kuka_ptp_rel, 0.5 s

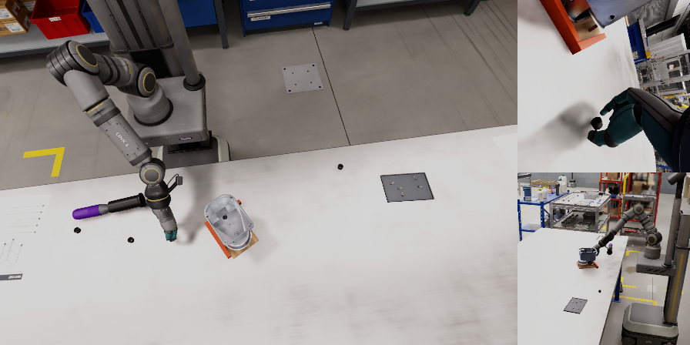R joints 25 33 42 116 -105 27 69, 536 65 14, 14 -34 -93, 92 39 0, 20, tips 12 17 104, 13 62 105, 5 37 62. Torso joints 433. Base. Camera 808 352 870, -46 2 -89, 11 99 -4

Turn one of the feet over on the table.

PTP_REL {A1 -6.16, A2 1.85, A3 -1.77, A4 0.74, A5 -6.06, A6 11.51, A7 2.99}
GRIP(20.2)
